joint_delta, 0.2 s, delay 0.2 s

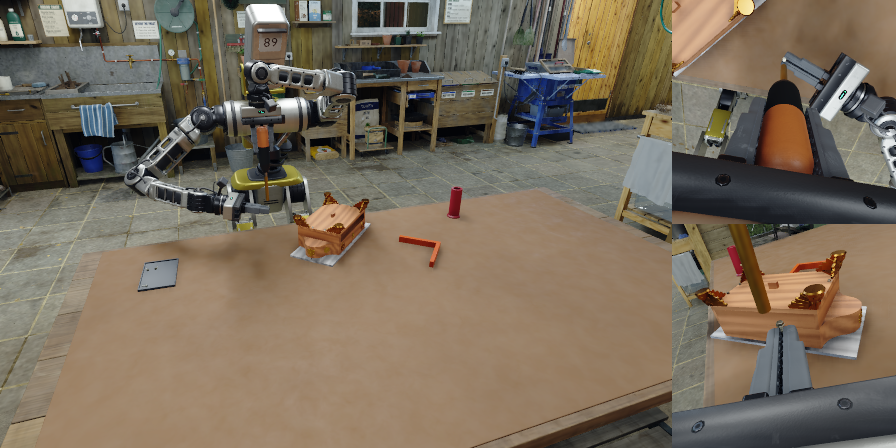R joints 20 53 -41 113 -54 33 -76, 407 -69 880, 26 95 -15, 97 -26 0, 2. L joints 115 2 -86 75 -66 100 77, 402 -59 1078, 0 0 -100, 0 -100 0, 33. Torso joints 342. Base. Camera 1610 -195 1407, -86 25 -44, 29 96 0

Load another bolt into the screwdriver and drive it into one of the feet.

R501500499501499499502498 L498500498496498500496467 B500500500
